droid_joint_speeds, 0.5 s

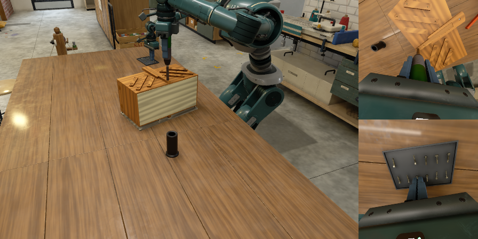R joints 76 59 -94 74 -93 72 -17, 500 -430 775, 1 0 -100, 54 -84 0, 2. L joints 109 59 -90 99 -77 105 21, 445 310 1051, 0 0 -100, -34 -94 0, 31. Torso joints 346. Base. Camera 506 1301 1373, -9 -84 -53, -99 11 0

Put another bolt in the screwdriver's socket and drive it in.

[0.11, 0.07, 0.05, 0.17, 0.03, 0.15, 0.07, 1.00, 0.09, -0.06, 0.06, -0.07, 0.06, 0.13, 0.02, 0.99, 0.001, 0.000, 0.000, 0.000]
